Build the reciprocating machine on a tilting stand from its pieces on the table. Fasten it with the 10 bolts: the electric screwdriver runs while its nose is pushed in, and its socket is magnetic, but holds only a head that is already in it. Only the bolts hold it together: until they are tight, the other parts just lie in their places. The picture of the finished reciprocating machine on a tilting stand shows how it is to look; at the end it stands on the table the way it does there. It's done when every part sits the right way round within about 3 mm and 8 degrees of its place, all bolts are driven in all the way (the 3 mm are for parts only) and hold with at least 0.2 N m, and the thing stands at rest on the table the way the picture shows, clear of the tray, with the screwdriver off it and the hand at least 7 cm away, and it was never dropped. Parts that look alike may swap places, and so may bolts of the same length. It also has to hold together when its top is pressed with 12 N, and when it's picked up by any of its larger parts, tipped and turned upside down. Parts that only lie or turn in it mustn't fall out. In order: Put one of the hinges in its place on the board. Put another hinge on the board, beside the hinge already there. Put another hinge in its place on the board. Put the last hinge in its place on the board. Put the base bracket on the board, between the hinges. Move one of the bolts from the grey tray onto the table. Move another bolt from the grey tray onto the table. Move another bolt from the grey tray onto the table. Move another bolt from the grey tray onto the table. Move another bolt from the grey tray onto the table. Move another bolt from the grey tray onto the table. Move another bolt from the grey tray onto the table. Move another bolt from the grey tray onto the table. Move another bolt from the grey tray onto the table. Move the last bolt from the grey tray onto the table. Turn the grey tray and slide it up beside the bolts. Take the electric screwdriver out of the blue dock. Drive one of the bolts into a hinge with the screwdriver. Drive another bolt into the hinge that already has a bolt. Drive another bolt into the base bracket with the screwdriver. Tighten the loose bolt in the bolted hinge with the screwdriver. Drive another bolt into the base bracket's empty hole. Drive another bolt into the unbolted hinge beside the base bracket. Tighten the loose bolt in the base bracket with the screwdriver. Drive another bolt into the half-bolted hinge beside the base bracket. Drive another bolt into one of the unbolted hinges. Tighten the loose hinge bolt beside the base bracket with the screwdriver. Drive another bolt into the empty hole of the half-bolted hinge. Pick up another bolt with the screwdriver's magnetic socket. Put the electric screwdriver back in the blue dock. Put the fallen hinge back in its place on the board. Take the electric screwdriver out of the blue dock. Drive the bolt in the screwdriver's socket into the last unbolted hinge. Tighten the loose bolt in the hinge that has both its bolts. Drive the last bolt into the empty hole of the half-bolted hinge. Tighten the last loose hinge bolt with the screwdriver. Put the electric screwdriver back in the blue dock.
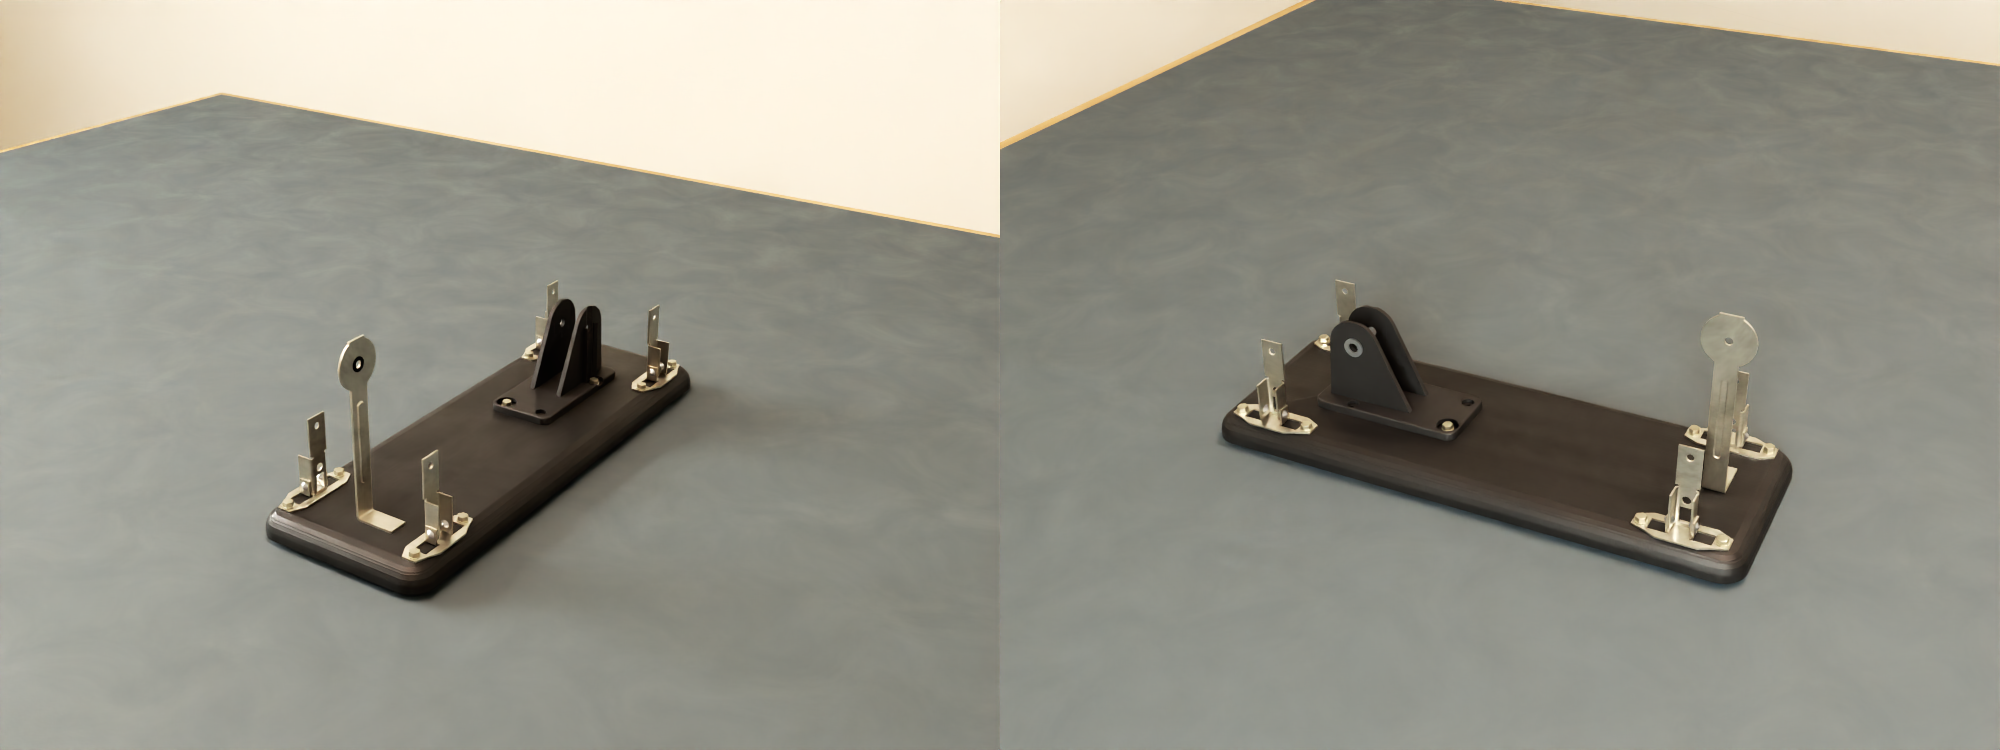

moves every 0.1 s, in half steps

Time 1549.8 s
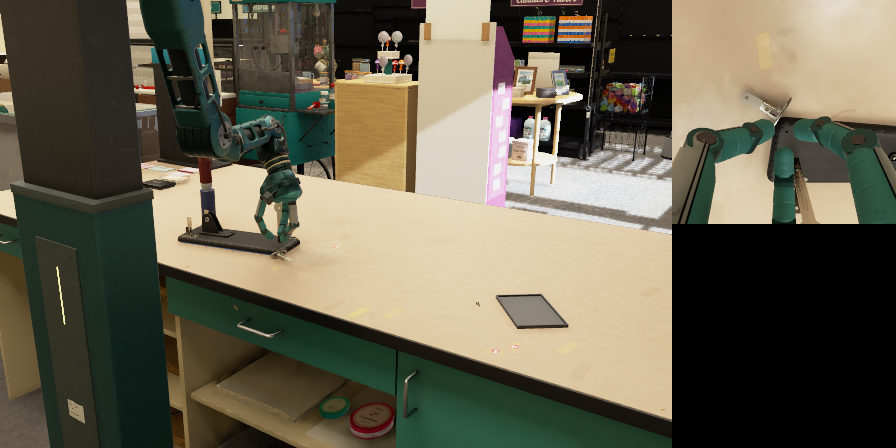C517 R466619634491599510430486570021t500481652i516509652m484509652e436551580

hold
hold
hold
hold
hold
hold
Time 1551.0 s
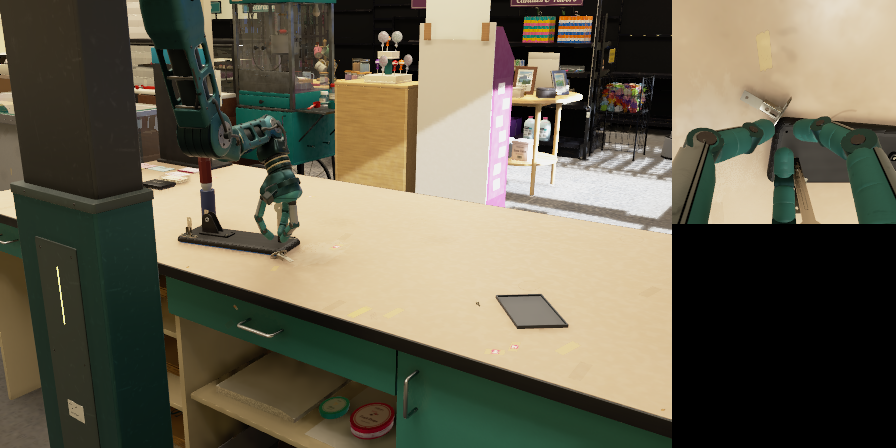C517 R466619634491599510430486570021t500481652i516509652m484509652e436551580

hold
hold
hold
hold
hold
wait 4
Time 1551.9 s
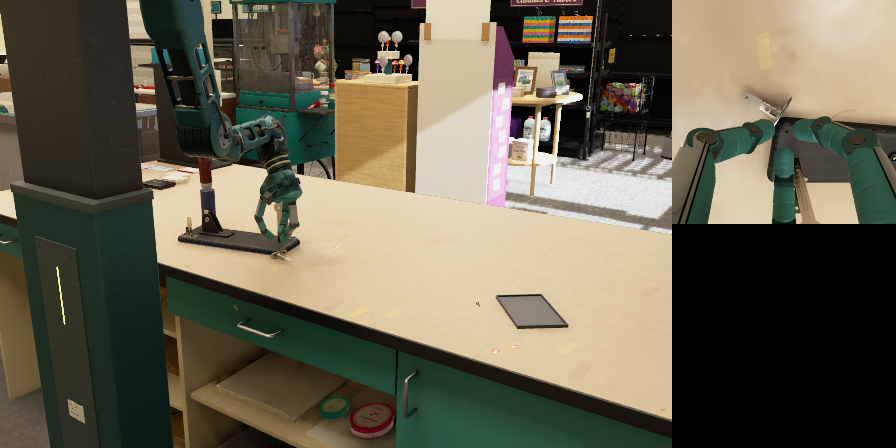C517 R466619634491599510430486570021t500481652i516509652m484509652e436551580

hold
hold
hold
hold
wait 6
R500504500
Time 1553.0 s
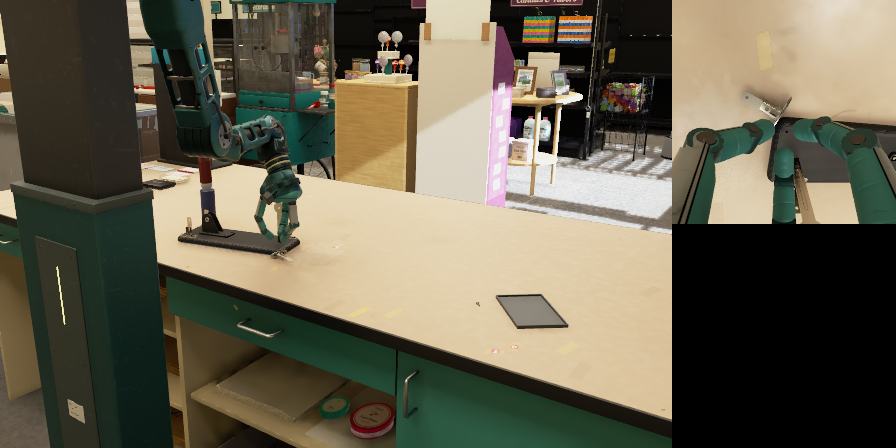C517 R466619634491599510430486570021t500481652i516509652m484509652e436551580

R502518501500502500500
R501528503
R500532500
R500530500500502500500
R500522500
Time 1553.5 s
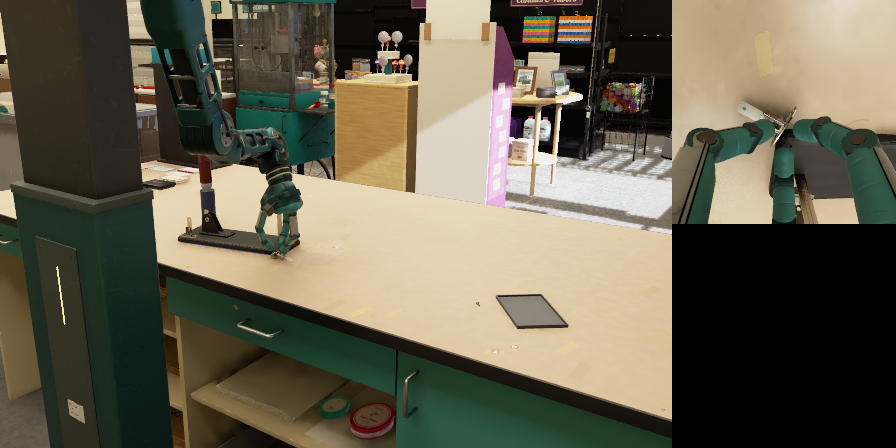C517 R466627634491599510431486571021t500481652i516509652m484509652e437550581

R501514498
R505506493496500499500
R508504488495500496500
R514504486494504494500m500500501
R514502486492510493500
